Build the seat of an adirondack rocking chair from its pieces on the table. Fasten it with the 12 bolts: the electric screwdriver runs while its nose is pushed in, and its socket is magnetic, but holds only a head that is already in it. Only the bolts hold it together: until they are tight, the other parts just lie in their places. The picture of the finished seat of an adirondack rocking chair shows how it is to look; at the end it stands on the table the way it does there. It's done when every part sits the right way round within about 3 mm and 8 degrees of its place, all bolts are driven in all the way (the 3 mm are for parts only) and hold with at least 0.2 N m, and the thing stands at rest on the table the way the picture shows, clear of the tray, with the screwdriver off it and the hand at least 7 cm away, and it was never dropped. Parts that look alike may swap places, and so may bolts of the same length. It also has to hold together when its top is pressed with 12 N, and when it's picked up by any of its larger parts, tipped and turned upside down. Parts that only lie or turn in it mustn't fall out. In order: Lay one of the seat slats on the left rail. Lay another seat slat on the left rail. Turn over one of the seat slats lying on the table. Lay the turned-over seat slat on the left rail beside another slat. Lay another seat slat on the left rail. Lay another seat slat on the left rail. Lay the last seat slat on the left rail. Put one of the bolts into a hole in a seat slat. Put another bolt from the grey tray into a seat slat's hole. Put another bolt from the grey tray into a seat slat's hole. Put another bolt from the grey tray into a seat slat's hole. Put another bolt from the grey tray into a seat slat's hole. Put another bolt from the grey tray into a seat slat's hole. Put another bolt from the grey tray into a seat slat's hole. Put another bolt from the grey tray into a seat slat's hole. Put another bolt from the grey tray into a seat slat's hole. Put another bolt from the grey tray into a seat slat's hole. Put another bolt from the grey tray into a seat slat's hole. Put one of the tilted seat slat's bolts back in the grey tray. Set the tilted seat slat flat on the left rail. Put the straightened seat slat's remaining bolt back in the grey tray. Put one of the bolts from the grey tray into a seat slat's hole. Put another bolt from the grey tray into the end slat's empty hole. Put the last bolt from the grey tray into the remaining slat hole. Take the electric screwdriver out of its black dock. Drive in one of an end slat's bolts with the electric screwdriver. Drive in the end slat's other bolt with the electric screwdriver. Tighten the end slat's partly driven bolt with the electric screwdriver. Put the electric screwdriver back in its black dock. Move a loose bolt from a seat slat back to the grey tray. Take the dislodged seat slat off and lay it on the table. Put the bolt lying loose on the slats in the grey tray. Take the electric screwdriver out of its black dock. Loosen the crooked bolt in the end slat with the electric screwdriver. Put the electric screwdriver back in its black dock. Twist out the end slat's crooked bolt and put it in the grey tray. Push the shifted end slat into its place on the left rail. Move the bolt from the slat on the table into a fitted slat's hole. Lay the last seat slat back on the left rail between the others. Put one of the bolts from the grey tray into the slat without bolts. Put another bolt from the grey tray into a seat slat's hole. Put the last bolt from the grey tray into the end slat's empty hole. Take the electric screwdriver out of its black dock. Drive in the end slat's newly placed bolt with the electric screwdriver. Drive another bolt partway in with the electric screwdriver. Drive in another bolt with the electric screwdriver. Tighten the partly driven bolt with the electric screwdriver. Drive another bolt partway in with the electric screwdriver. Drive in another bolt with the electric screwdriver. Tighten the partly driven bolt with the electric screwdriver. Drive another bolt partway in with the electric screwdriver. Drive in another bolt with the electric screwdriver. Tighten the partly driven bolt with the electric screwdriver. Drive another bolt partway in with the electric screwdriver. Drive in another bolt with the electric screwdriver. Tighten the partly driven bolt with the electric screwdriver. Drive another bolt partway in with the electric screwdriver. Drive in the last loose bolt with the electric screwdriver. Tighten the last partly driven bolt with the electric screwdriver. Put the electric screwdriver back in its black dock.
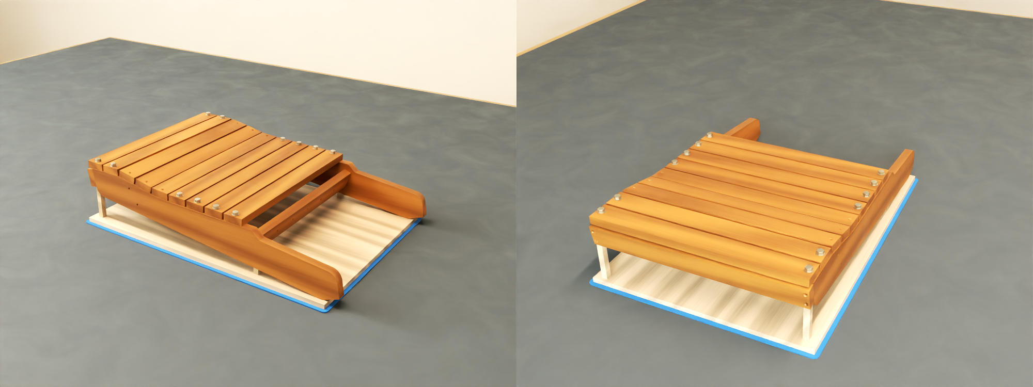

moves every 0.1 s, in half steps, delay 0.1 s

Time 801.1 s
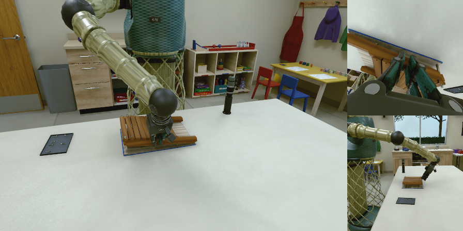C526 R485611429486586548406503467013e412504471

hold
hold
hold
hold
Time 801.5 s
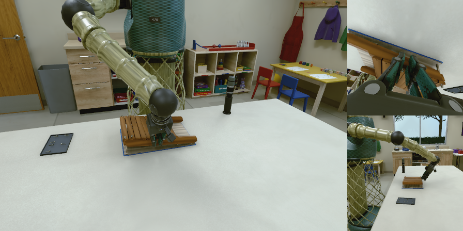C526 R485611429486586548406503467013e412504471

hold
hold
hold
hold
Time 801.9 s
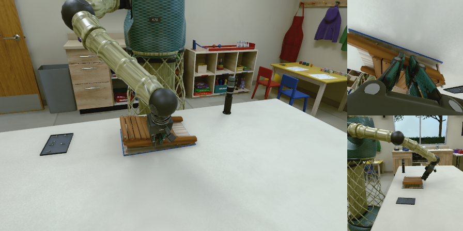C526 R485611429486586548406503467013e412504471

hold
hold
hold
hold
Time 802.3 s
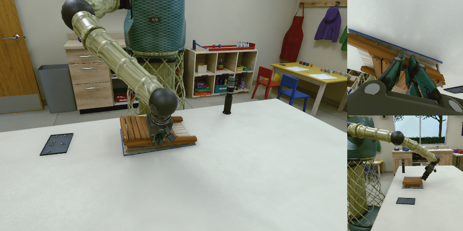C526 R485611429486586548406503467013e412504471

hold
hold
hold
hold
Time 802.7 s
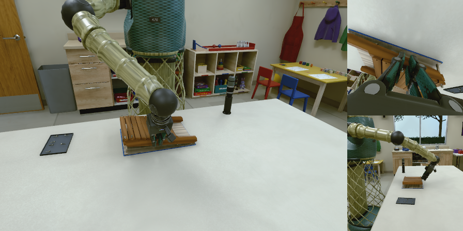C526 R485611429486586548406503467013e412504471

hold
hold
hold
hold
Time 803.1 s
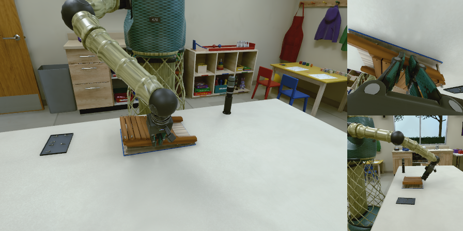C526 R485611429486586548406503467013e412504471

hold
hold
hold
hold
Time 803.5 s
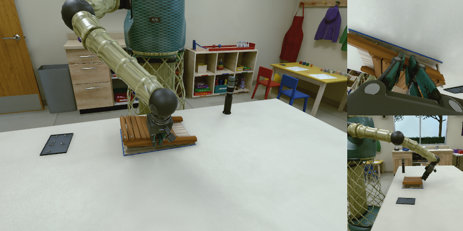C526 R485611429486586548406503467013e412504471

hold
hold
hold
hold
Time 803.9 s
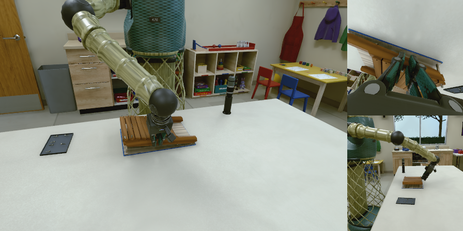C526 R485611429486586548406503467013e412504471

hold
hold
hold
hold
